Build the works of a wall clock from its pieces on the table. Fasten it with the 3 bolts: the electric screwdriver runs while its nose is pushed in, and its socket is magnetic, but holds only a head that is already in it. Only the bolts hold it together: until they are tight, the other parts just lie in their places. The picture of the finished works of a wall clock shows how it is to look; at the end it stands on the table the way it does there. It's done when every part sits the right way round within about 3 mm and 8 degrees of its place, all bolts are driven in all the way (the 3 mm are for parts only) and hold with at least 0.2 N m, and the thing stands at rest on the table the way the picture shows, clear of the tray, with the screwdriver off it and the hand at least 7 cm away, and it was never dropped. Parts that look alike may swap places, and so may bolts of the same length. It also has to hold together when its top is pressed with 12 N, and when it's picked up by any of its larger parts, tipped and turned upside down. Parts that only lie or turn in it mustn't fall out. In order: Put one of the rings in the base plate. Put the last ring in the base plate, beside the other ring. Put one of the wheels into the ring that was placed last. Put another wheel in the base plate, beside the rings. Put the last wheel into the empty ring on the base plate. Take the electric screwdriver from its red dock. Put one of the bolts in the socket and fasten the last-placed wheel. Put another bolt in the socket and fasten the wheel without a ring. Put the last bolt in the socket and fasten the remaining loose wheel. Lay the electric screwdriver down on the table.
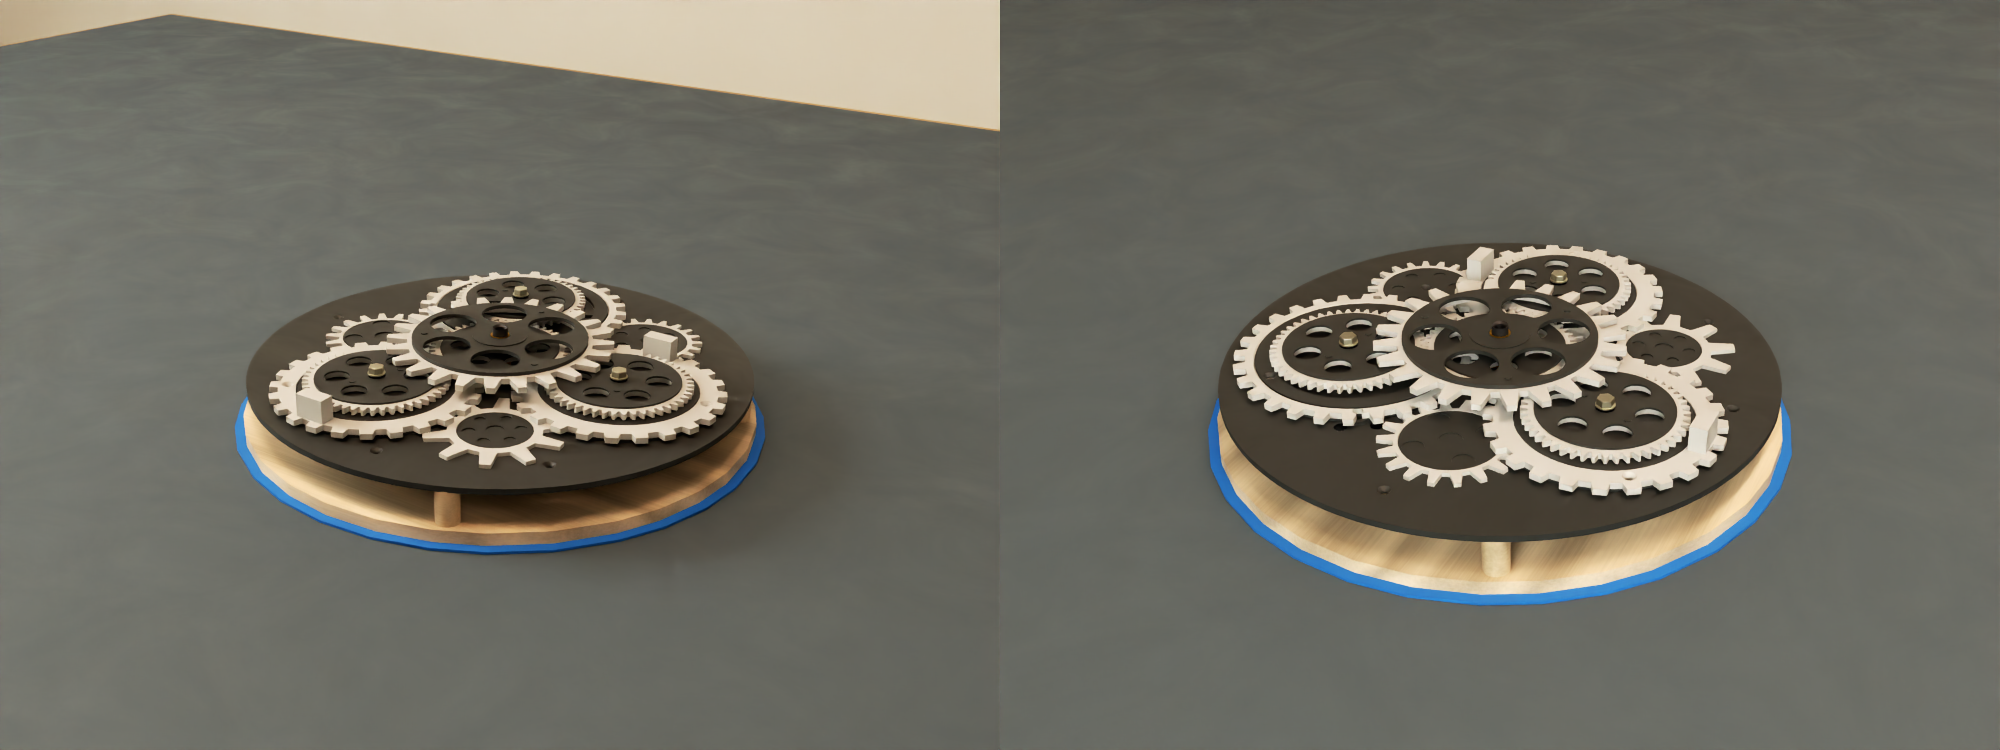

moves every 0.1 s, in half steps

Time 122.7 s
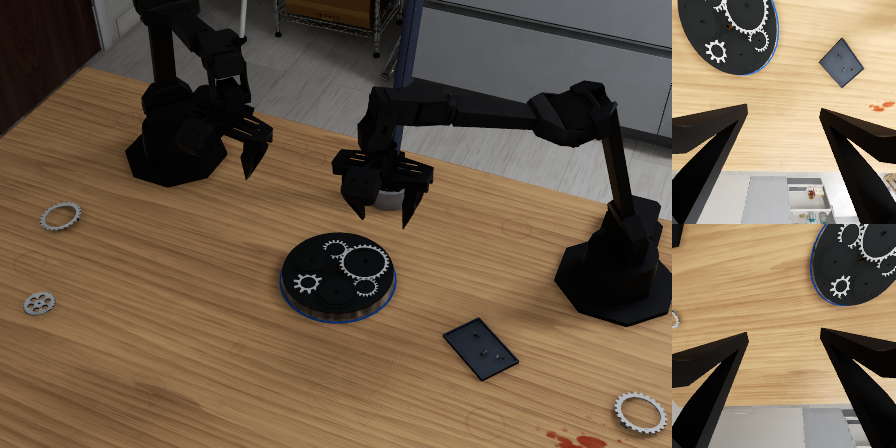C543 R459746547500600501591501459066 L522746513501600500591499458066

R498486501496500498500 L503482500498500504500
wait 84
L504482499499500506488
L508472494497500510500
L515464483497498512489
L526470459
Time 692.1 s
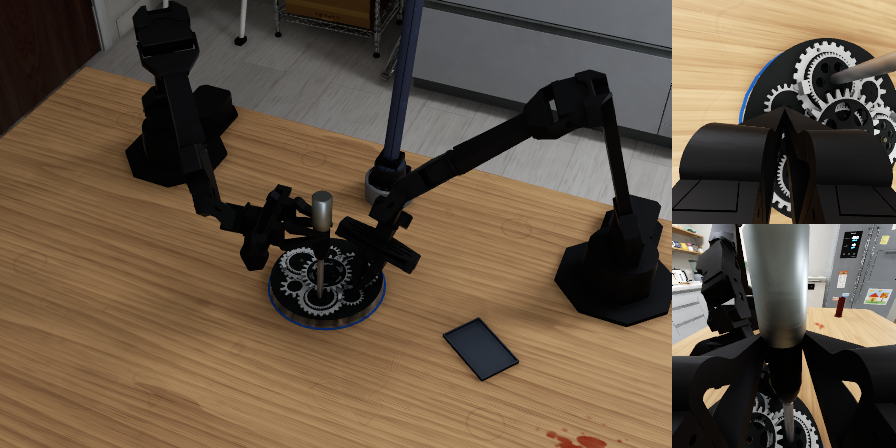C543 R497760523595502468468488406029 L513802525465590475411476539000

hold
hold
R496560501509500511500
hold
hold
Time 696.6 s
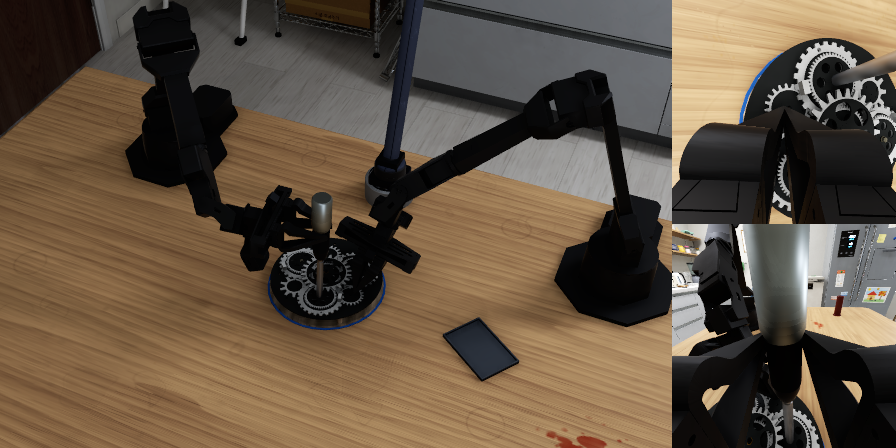C543 R497761523594502467467490406029 L513802525465590475411476539000

hold
hold
hold
hold
hold
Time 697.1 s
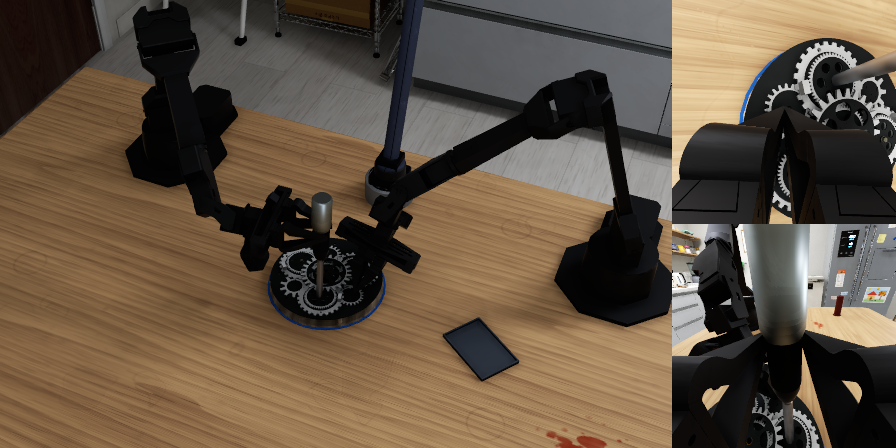C543 R497761523594502467467490406029 L513802525465590475411476539000

hold
hold
hold
hold
hold
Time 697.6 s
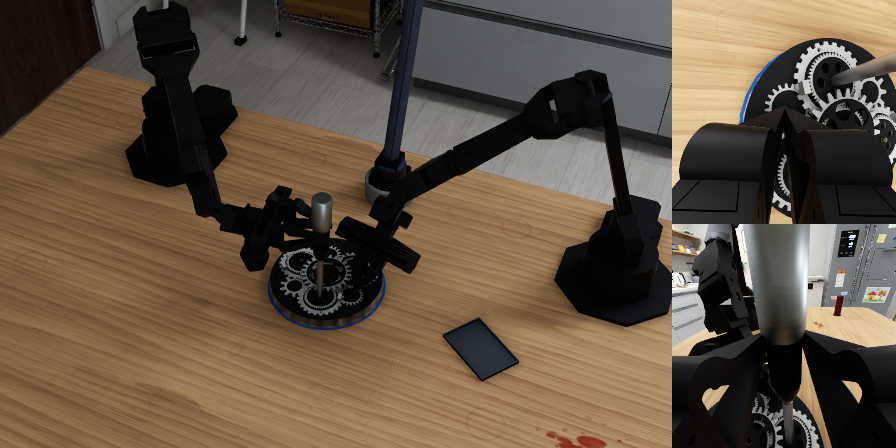C543 R497761523594502467467490406029 L513802525465590475411476539000

hold
hold
hold
hold
hold
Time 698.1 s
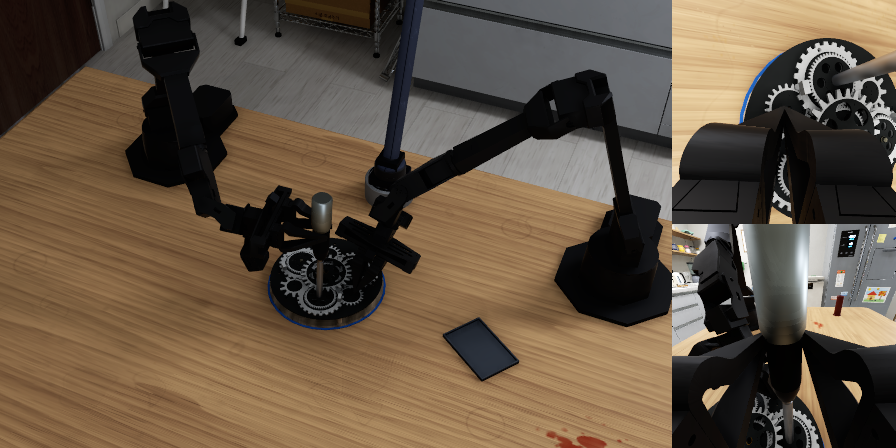C543 R497761523594502467467490406029 L513802525465590475411476539000

hold
hold
hold
L497488500
L497492500500500503500
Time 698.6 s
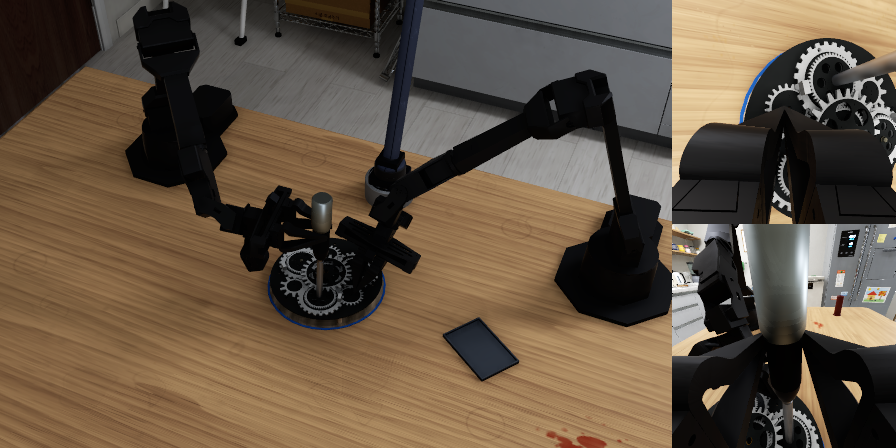C543 R497761523594502467467490406029 L513802525465590475411476539000

L502502499500500500500
L504510499502500499500
L506514498500500497500
L509516498
L510518497501500494500
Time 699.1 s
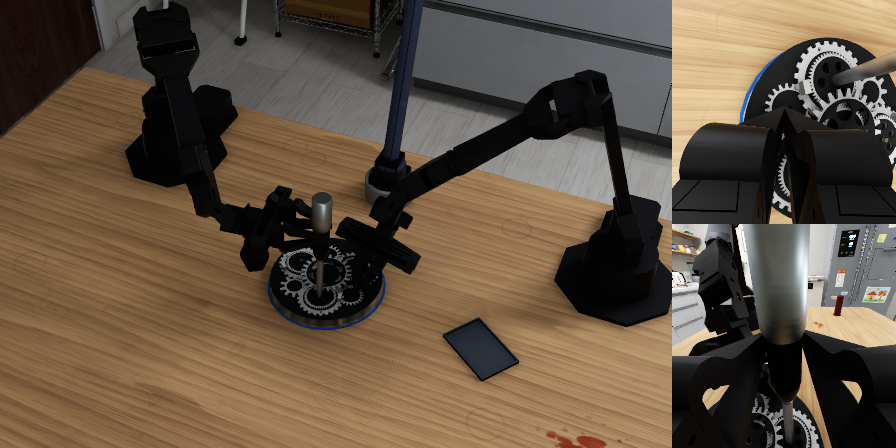C543 R497761523594502467467490406029 L513803525465590475411476539000

R497554505 L513520497
R498550507 L516522498501498492500
R498540507502498509500 L516526498
R498514504498498507500 L517528499
R498490504495498504500 L517532499501498489500
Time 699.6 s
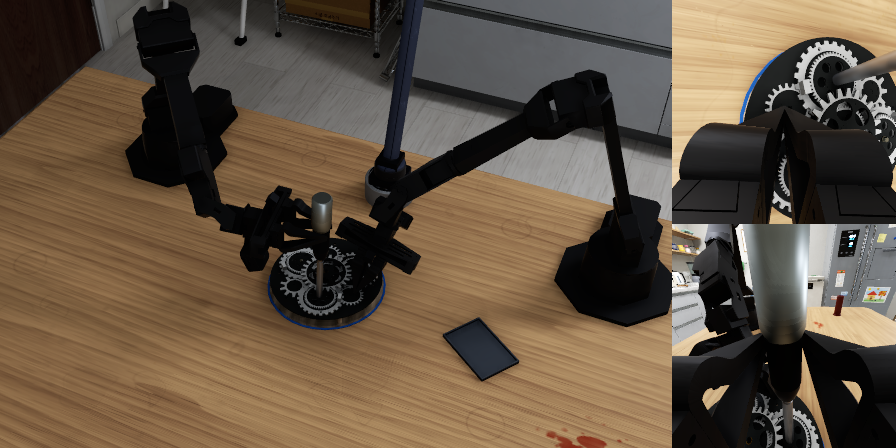C543 R497761523594502467467490406029 L513803525465590475411476540000

R500478503494498502500 L519534498
R500470503493500501500 L519538498
R501462502492500499500 L522540498502496486500
R501454502490500497500 L523542497
R502448503489500496500 L526546497
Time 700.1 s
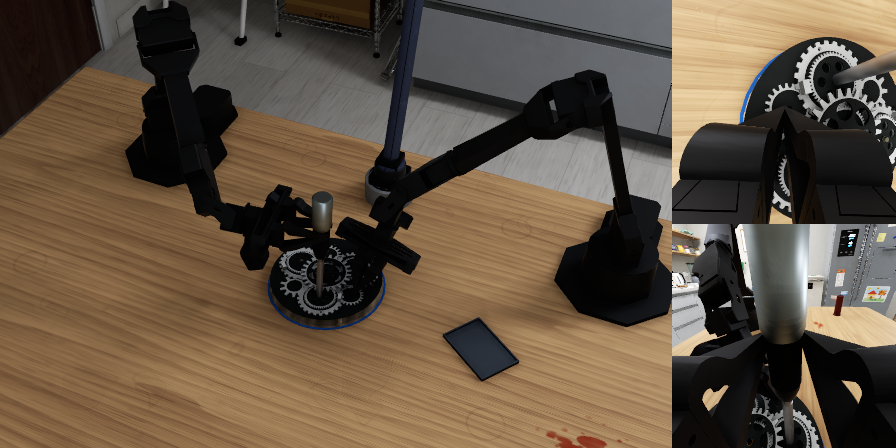C543 R497760522594503467467491406029 L513803525465590475411476540000

R504442505488500494500 L526548497
R504436505 L529550498502496483500
R502430506487500493500 L532552498
R501422507485498491500
R500416510483498491500
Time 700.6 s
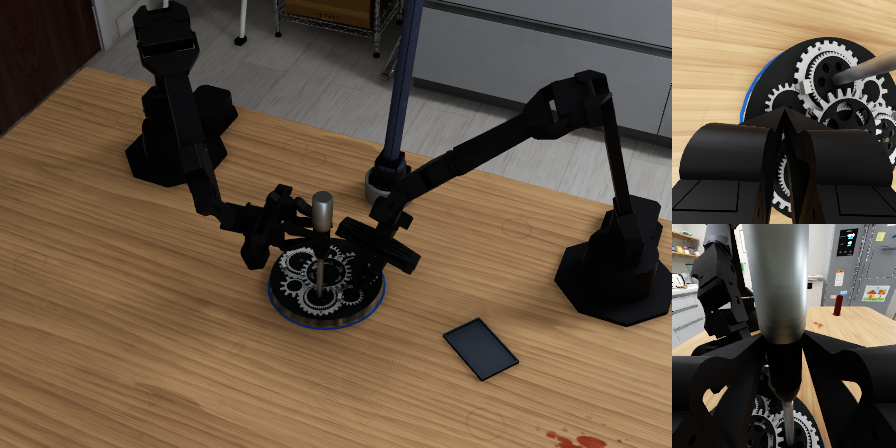C543 R497760522594503466467491406029 L513803525465590475411476540000

R500410510481498489500
R500402510480498488500
R500396510
R499390511479498486500
R499386511
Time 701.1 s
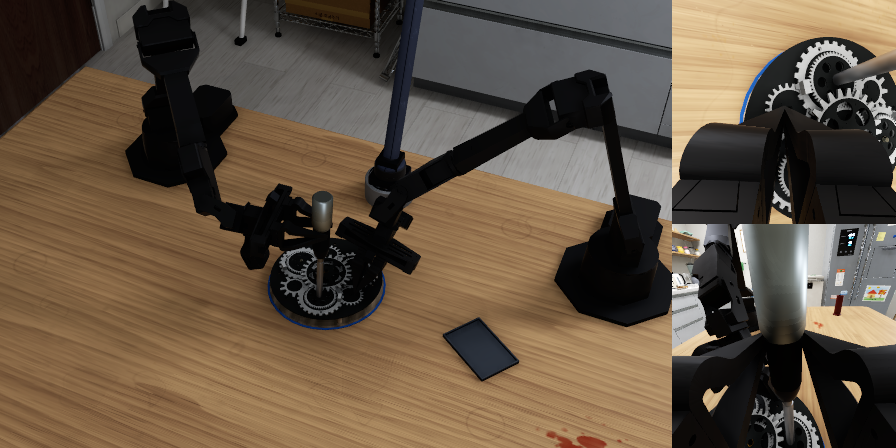C543 R497760522594503466467491406029 L513803525465590475411476540000

hold
hold
hold
hold
hold
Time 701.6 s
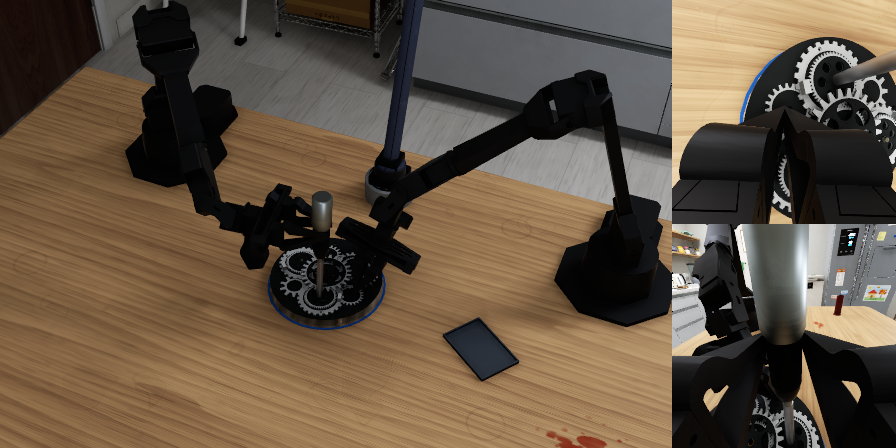C543 R497760522594503467467491406029 L513803525465590475411476540000

R500386510
hold
hold
hold
hold
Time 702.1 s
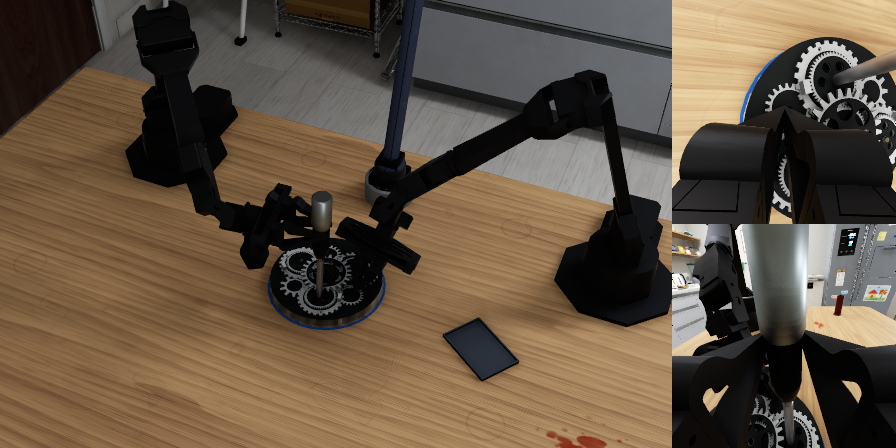C543 R497759523594503467467491406029 L513803525465590475411476540000

hold
hold
hold
hold
R499388508
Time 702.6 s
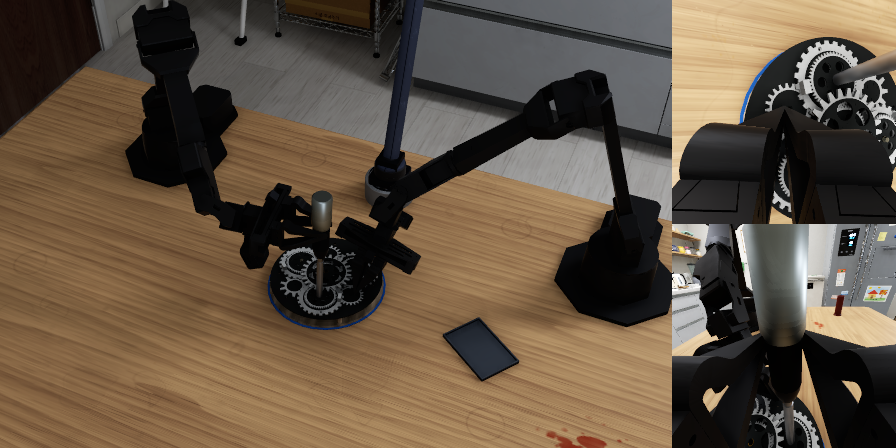C543 R497759523594503467467491406029 L513803525465590475411476540000

hold
hold
hold
hold
hold
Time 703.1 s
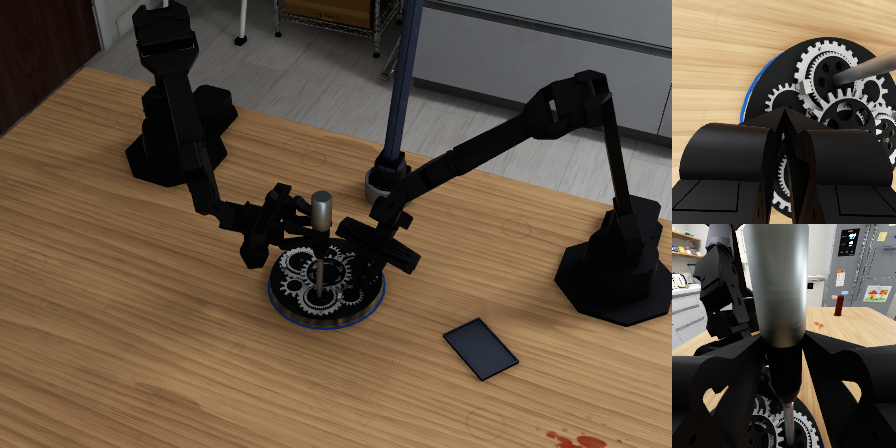C543 R497759523594503467467491406029 L513803525465590475411476540000

hold
hold
hold
hold
hold
